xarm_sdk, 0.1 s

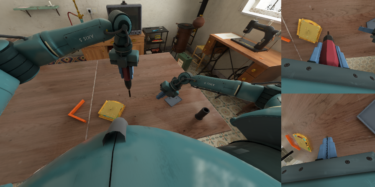R 453 -207 76, 13 55 -83, -29 -78 -56, 2. L 465 -20 281, 0 1 -100, -34 -94 0, 33. Base. Camera 104 -15 579, 62 -12 -77, -20 -98 0
right.set_servo_cartesian([453.3, -207.1, 75.8, -146.0, 3.4, -18.4])
right.set_gripper_position(14)
left.set_servo_cartesian([464.8, -20.2, 280.7, -179.8, 0.3, -19.7])
left.set_gripper_position(258)
base.move(0.0, 0.0, 0.0)

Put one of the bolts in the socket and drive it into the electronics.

right.set_servo_cartesian([454.9, -183.1, 78.0, -139.5, -7.1, -5.1])
right.set_gripper_position(1)
left.set_servo_cartesian([464.6, -20.2, 282.1, -179.8, 0.3, -19.7])
left.set_gripper_position(0)
base.move(0.0, -0.1, 0.0)
